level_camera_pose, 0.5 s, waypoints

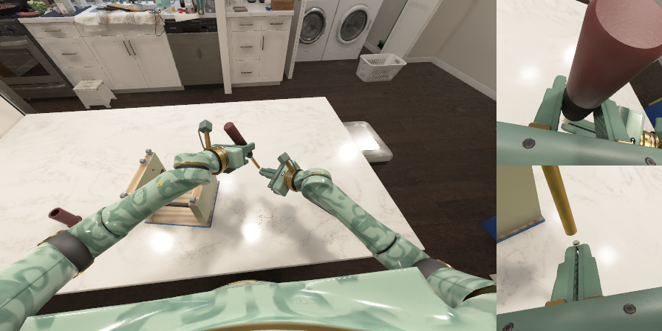R 56 522 370, -62 53 58, 52 -27 81, 2. L -7 395 377, 54 41 73, 83 -36 -42, 29. Base. Camera 681, 0 79 61, 100 0 0
R514630342438553558552473581002 L498599344554541573583464458029 B500500500

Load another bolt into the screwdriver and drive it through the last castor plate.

R514630342438553558552473581000 L498599344554541573583464458000 B500499500
